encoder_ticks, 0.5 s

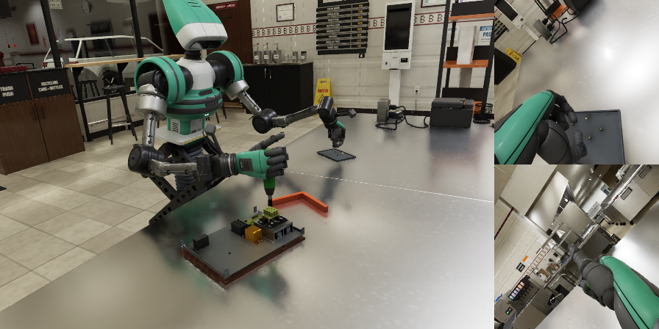R joints 21 33 9 85 115 -34 8, 636 -343 211, 49 87 5, 86 -50 11, 0, tips 66 95 80, 22 46 77, 5 44 76, -11 41 75, -29 45 75. L joints 45 5 -14 78 -27 -112 84, 581 275 36, 0 -1 -100, -7 -100 1, 4, tips 17 -33 106, 18 -62 108, 6 -43 74, -10 -40 66, -21 -39 59. Torso joints 208. Base. Camera 1034 -1159 484, -51 80 -32, 85 52 -6
2285,2426,2152,3016,3351,1664,2143,0,66,95,80,22,46,77,5,44,76,-11,41,75,-29,45,75,2556,2103,1892,2937,1742,771,3006,4,17,-33,106,18,-62,108,6,-43,74,-10,-40,66,-21,-39,59,208,0,0,2048

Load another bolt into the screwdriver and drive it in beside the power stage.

2284,2412,2151,3007,3350,1660,2125,0,64,95,80,22,46,74,5,45,73,-12,42,72,-29,45,74,2557,2103,1892,2934,1742,772,3006,4,17,-33,106,18,-62,108,6,-43,74,-10,-40,66,-21,-39,58,208,0,0,2048
